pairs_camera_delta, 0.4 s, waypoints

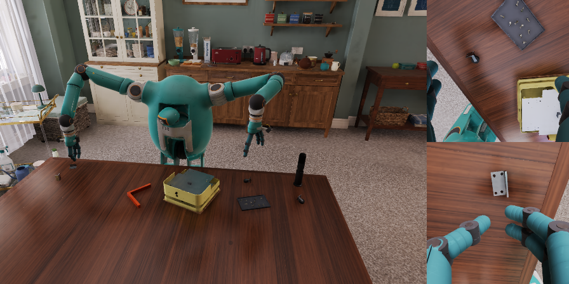R -816 91 1665, 0 89 46, -6 -46 89, 16, tips 0 -17 146, 12 16 146, -12 16 147. L 194 29 1371, -1 89 46, -59 36 -72, 126, tips 0 75 145, 12 -74 147, -12 -74 147. Base. Camera 922, 1 -89 -46

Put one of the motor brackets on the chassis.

R: position x=-32 y=-1 z=+16 rotation rx=+0.0 ry=-1.8 rz=-0.2 thumb thumb_x=+0 thumb_y=+0 thumb_z=+0 index index_x=+0 index_y=+0 index_z=+0 middle middle_x=+0 middle_y=+0 middle_z=+0 | L: position x=+0 y=+0 z=+0 | base forward=+0 left=+0 turn_left=+0.0
